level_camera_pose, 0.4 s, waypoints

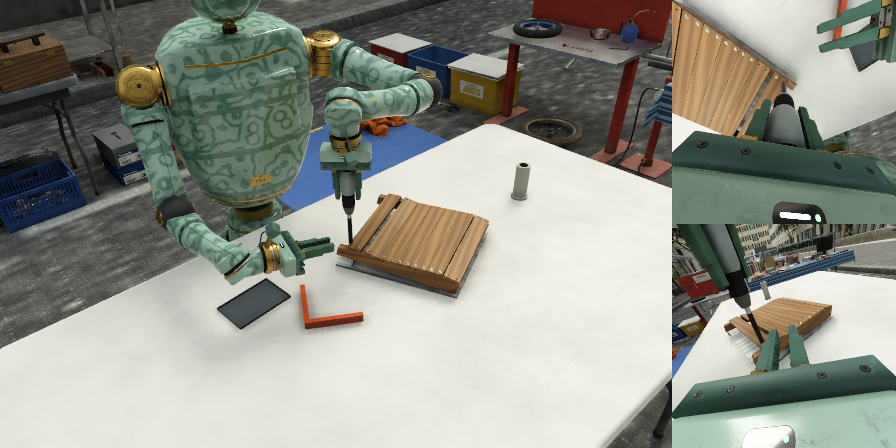R -66 751 1005, 91 11 40, 40 0 -91, 14. L -12 674 1097, 0 100 0, -99 0 11, 36. Base. Camera 893, -3 57 82, 100 6 0
R484688501591511540540500409014 L497669524500600500401500511036 B500500500

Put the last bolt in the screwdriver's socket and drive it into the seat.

L497669524500600500401500511026
